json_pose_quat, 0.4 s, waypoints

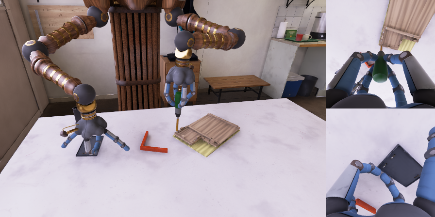R 726 -267 26, 0 0 -100, -97 25 0, 4, tips 0 -12 162, 146 0 158, 0 12 163, -146 0 158. L 664 132 206, 0 -3 -100, -4 100 -3, 29, tips 0 25 178, 25 0 178, 0 -24 178, -24 0 178. Base. Camera 1467 -108 629, -86 18 -48, 19 98 1
{"right": {"position": [0.726, -0.267, 0.026], "rotation": [0.000, 0.614, -0.789, -0.002], "gripper": 0.004, "thumb": [0.000, -0.012, 0.162], "index": [0.146, 0.000, 0.158], "middle": [0.000, 0.012, 0.163], "ring": [-0.146, 0.000, 0.158]}, "left": {"position": [0.664, 0.132, 0.206], "rotation": [0.001, -0.018, 1.000, -0.016], "gripper": 0.029, "thumb": [0.000, 0.025, 0.178], "index": [0.025, 0.000, 0.178], "middle": [0.000, -0.024, 0.178], "ring": [-0.024, 0.000, 0.178]}, "base": [0.000, 0.000, 0.000]}

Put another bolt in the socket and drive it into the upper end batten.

{"right": {"thumb": [0.000, -0.011, 0.162]}, "left": {"position": [0.664, 0.132, 0.202], "rotation": [0.002, -0.018, 1.000, -0.017], "gripper": 0.014, "thumb": [0.002, -0.003, 0.160], "index": [-0.015, -0.002, 0.151], "middle": [-0.002, 0.016, 0.149], "ring": [0.013, 0.000, 0.153]}}
